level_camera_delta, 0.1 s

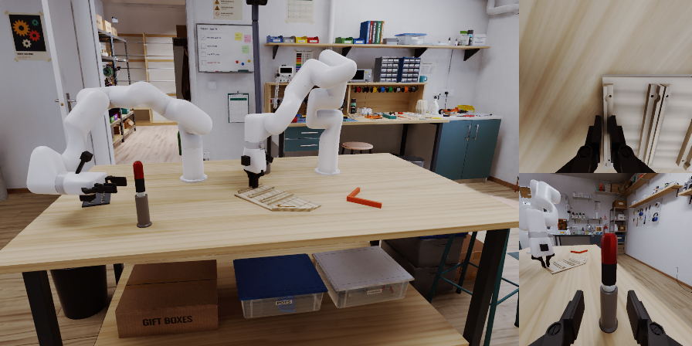R -465 351 1003, 100 0 -9, -9 0 -100, 56. L -24 446 1322, -1 100 0, 69 1 -72, 11. Camera 1245, 0 30 96, 100 0 0

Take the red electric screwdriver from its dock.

R501500500500500500500 L500500500500500500507
